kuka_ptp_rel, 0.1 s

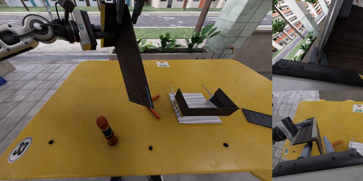R joints 125 19 -85 90 -82 79 51, 470 27 458, 51 30 -81, 44 -90 -6, 38. L joints 91 59 -80 106 -64 20 109, 545 101 404, 56 -81 -15, -61 -29 -74, 8. Torso joints 382. Base. Head 0 45. Camera 122 0 497, 71 0 -71, 0 -100 0

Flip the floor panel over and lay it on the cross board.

R: PTP_REL {A1 -0.58, A2 -0.33, A3 -0.36, A4 -0.28, A5 -0.55, A6 -0.55, A7 -0.06}
R: GRIP(37.6)
L: GRIP(0.0)
